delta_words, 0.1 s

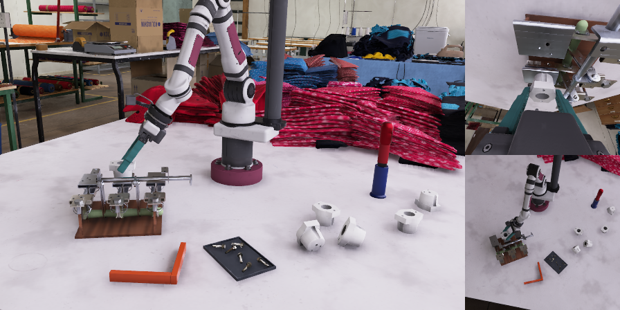R -274 366 1061, -58 81 -8, 14 0 -99, 52. Camera 495, 1 30 95, 100 -3 0

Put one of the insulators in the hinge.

R down 2 open 14
